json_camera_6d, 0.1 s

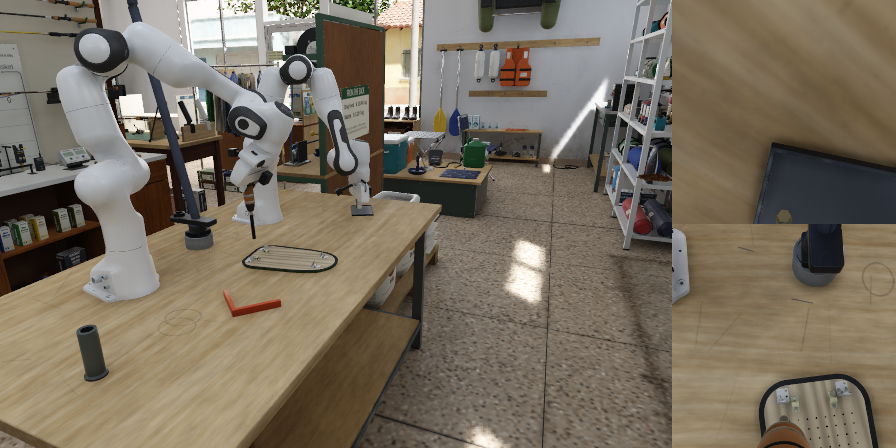R -277 -119 1439, -46 74 48, 41 -30 86, 33. L 100 -83 2004, 0 95 31, -23 -30 93, 2. Camera 605, -2 -95 -32
{"right": {"position": [-0.277, -0.119, 1.439], "rotation": [-0.785, -0.598, 0.164, 0.410, -0.303, 0.860], "gripper": 0.033}, "left": {"position": [0.100, -0.083, 2.004], "rotation": [-0.974, 0.071, -0.217, -0.228, -0.302, 0.926], "gripper": 0.002}}

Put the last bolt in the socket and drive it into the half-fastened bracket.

{"right": {"position": [-0.234, -0.149, 1.436], "rotation": [-0.778, -0.610, 0.152, 0.403, -0.297, 0.866], "gripper": 0.023}, "left": {"position": [0.086, -0.098, 1.960], "rotation": [-0.953, -0.031, -0.301, -0.279, -0.296, 0.914], "gripper": 0.005}}
